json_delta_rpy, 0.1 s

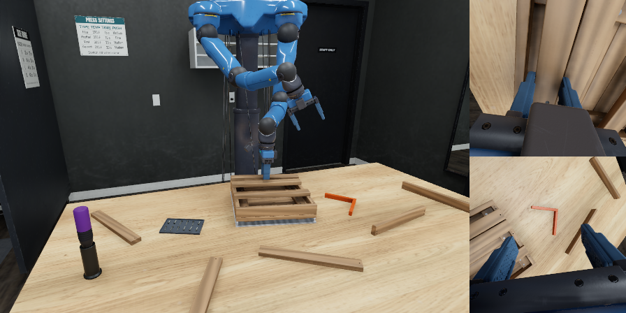R 552 254 1116, -12 49 -86, 18 87 46, 94. L 515 81 866, 0 -1 -100, 99 12 0, 37. Base. Camera 1687 -13 1317, -95 -3 -30, -3 100 -1

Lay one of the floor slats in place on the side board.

{"left": {"position": {"x": 0.9, "y": -0.3, "z": -1.7}, "grip": 0.29}}
